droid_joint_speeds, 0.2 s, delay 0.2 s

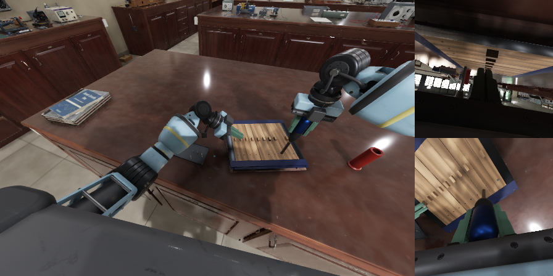R joints 114 36 -78 83 -95 99 -124, 586 -227 175, 0 0 -100, -17 -99 0, 35. L joints 75 3 -31 65 71 -73 121, 619 -43 68, 8 -81 -57, 100 10 0, 2. Torso joints 383. Base. Head 12 50. Camera 198 16 521, 64 13 -76, 20 -98 0

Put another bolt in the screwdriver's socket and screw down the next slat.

[-0.01, 0.00, 0.00, 0.00, -0.01, -0.01, 0.00, 0.77, 0.00, 0.00, 0.00, 0.00, 0.00, 0.00, 0.00, 0.97, 0.000, 0.000, 0.000, 0.00, 0.00, 0.00]
